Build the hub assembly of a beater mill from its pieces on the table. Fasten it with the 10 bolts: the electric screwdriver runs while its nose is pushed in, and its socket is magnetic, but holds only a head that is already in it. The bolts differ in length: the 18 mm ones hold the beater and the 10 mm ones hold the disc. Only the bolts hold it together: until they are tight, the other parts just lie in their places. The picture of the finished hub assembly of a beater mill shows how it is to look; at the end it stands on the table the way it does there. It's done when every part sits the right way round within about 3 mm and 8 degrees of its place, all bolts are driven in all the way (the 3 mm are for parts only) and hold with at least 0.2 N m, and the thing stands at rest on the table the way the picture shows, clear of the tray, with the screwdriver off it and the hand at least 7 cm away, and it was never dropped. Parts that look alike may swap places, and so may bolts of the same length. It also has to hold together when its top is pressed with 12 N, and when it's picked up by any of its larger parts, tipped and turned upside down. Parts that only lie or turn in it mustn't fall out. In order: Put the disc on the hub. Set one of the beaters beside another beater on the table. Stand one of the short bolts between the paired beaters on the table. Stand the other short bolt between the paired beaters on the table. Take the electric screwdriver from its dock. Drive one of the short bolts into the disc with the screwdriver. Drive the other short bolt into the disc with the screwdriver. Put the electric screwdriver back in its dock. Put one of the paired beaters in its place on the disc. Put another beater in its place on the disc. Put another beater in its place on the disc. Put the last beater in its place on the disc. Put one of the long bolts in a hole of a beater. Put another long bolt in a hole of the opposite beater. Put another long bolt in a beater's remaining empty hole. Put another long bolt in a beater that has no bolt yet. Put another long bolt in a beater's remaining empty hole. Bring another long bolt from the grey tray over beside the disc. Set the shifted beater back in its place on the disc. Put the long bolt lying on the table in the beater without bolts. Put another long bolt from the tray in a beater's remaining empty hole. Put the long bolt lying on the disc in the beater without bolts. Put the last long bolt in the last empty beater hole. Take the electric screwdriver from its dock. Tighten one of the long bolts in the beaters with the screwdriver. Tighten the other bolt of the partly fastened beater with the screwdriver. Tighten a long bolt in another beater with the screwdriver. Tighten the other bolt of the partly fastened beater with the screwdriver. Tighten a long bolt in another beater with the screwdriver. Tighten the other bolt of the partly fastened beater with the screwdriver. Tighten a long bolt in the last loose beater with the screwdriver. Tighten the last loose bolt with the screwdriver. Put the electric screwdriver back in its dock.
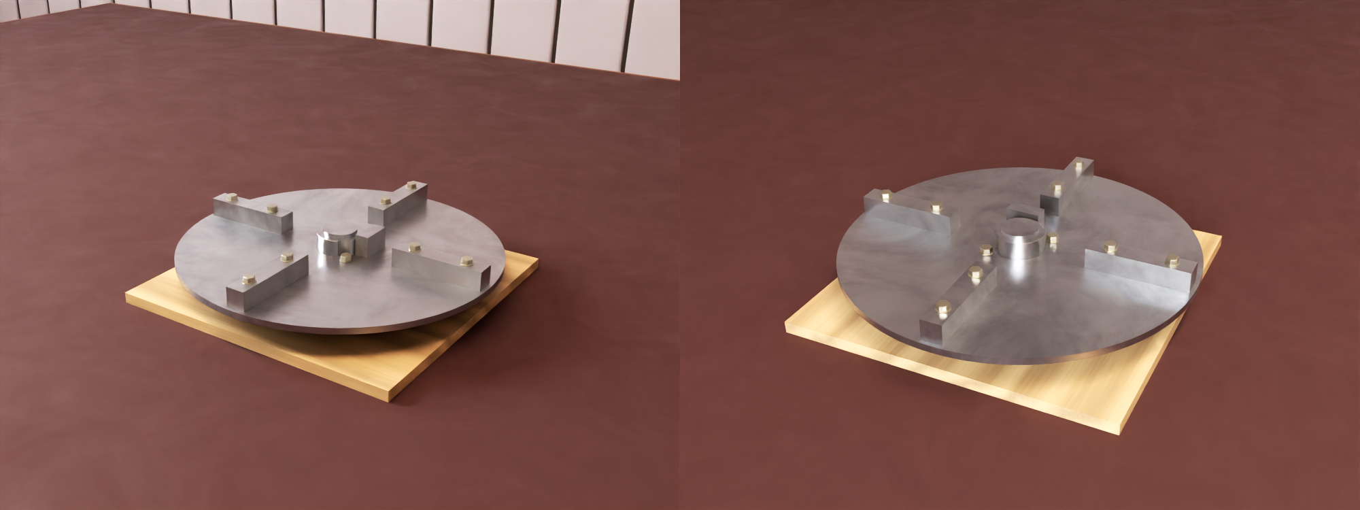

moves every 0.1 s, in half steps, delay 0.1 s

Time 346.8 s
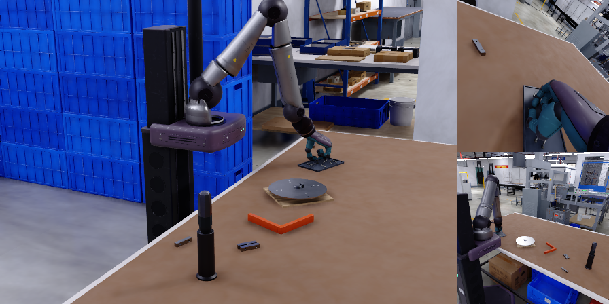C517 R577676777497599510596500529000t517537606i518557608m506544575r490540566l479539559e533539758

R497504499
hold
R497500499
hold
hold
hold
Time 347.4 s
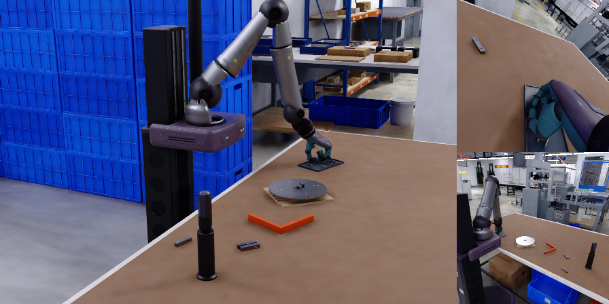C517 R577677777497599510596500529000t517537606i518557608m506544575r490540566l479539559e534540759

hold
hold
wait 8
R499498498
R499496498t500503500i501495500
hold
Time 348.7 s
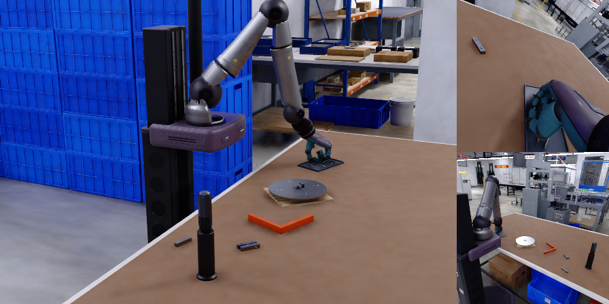C517 R577677777497599510596500529000t517537606i518557608m506544575r490540566l479539559e534540759

Rt500504500i500495499
Rt500503500
Rt500503501i500498500
Rt500500499i500498499m500500499
Rm500500498r500501498l500500499
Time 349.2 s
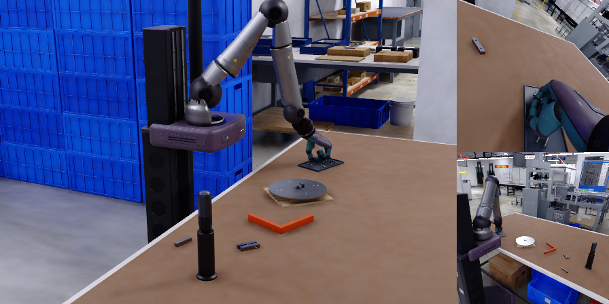C517 R577676777497599510596500529000t517540607i519553608m506543574r490540566l479539559e534539759

R497496499m500500497l500500498
Rt500502499i500497499m500500497r500500497
R499492498r500500498l500500498
R499490498m500500498
R497484499r500501499
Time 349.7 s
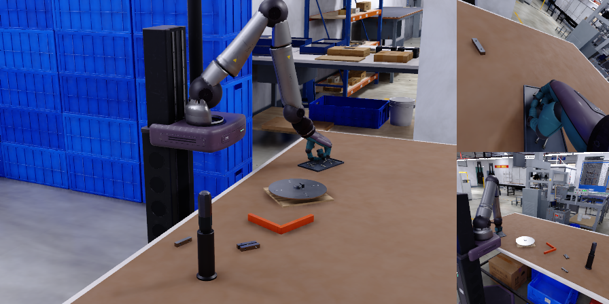C517 R577676777497599510596500529000t517539606i519552608m506543571r490540563l479540557e533539758

R496480498
R497474499
R499472498
R498478501
hold
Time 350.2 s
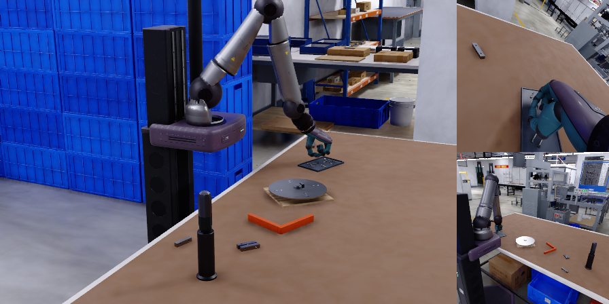C517 R577671777497600509596500529000t517539606i519552608m506544570r490541562l479540556e529536757

hold
hold
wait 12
R496496493502502499500
R493490483
R485482462500508500500t501502499
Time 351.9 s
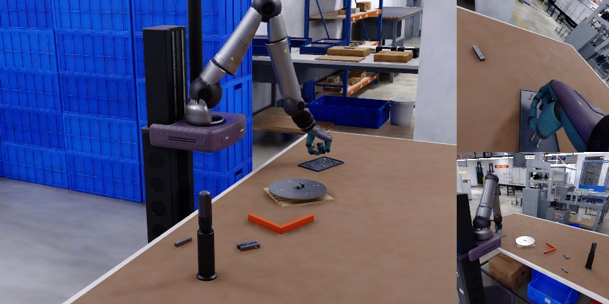C517 R577670777497599510596500529000t517539606i519552608m506544570r490541562l479540556e528535756

R474474438498514501500
R463472414498522501500
R456474397498528501500
R455480388498530501500t500502499
R454486387499530503500
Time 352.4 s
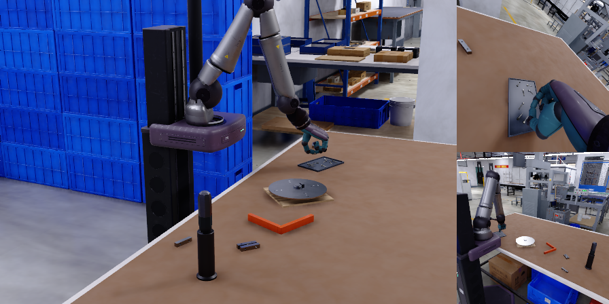C517 R572665763498600510599501517000t518539606i519552608m506544570r490541562l479540556e520530750

R454490387498530504500
R453490385497530502500
R450490384495532503500
R449488383495532503500e465488475
R450488384495530503500
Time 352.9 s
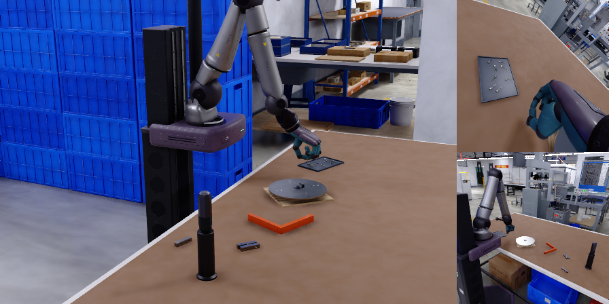C517 R562663737498600508600502493000t518539606i519552608m506544570r490541562l479540556e511527741

R454490387495528503500
R455494388494528502500
R454496387493530504500
R453498385493530504500
R455496384493530504500
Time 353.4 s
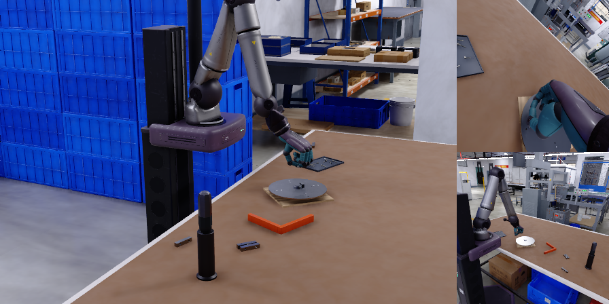C517 R551661712497600505595504470000t518539606i519552608m506544570r490541562l479540556e505526735

R457496384492528503500
R458496389492528503500
R456498390492528505500e500510474
R455498388492528505500
R457500387492526505500
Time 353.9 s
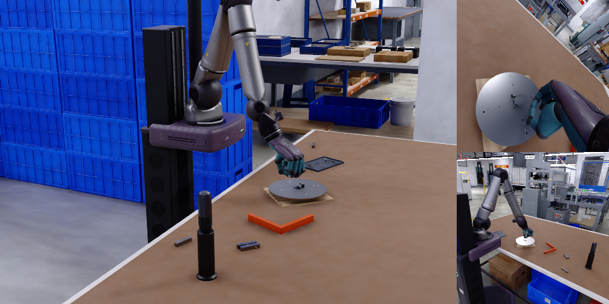C517 R542661686495600501586505450000t518539606i519552608m506544570r490541562l479540556e503527728

R455500388492526505500
R455500388490526507500
R451498386490528507500
R450498384490528507500
R450500384491526508500e505524456
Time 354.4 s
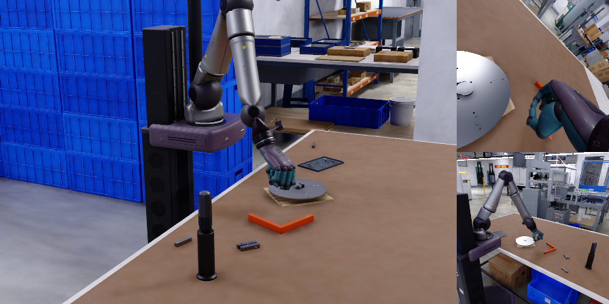C517 R532661661490599496574505433000t518539606i519552608m506544570r490541562l479540556e503531719

R452502388489526509500
R455504388489526509500
R456506390488526508500
R460504388488524508500
R461504389489524509500
